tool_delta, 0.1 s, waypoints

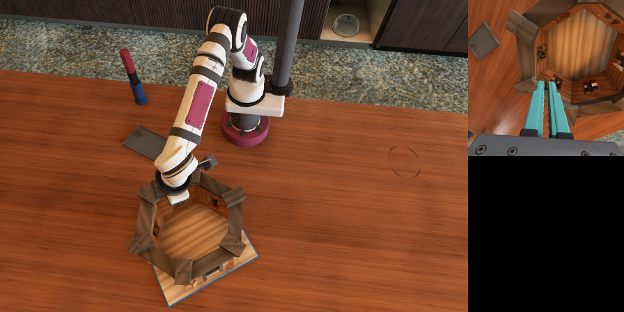R -149 706 325, -22 96 18, 40 25 -88, 6. Camera 936, 0 85 53, 100 0 0

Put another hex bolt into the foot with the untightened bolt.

R469626471488471541494
